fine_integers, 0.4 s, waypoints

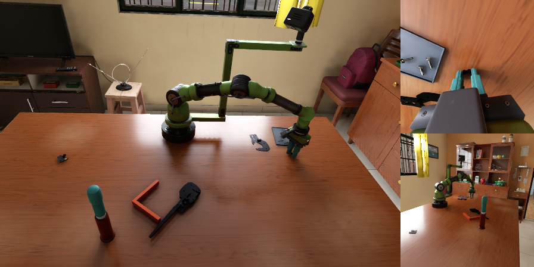R 163 536 15, 0 0 -100, 86 51 0, 21. Camera 1037 26 797, -79 7 -61, 4 100 5
16322,53554,1520,15526,27260,-48,2123

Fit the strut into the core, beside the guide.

16314,53558,2170,15528,27258,-55,1478
